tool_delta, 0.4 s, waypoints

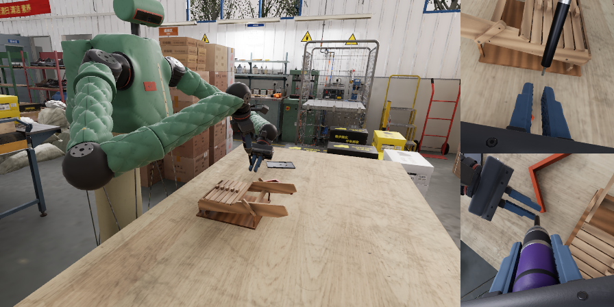R 71 263 1012, 21 88 42, 32 35 -88, 34. L 109 399 1087, -36 61 -71, -89 0 45, 12. Camera 1248, 1 29 96, 100 -3 0

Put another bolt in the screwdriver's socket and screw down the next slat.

R496501487499499500490 L493499488500498503498
